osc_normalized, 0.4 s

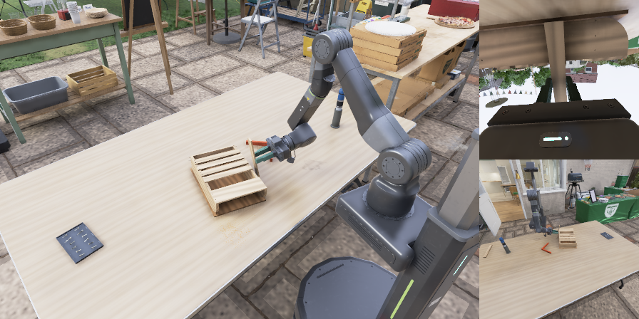R 460 295 876, 5 98 -21, -100 5 0, 27. Base. Camera -418 810 1645, 71 -36 -61, -45 -89 0

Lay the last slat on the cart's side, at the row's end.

[0.058, -0.102, 0.257, -0.145, 0.021, -0.003, 1.00, 0.000, 0.000, 0.000]
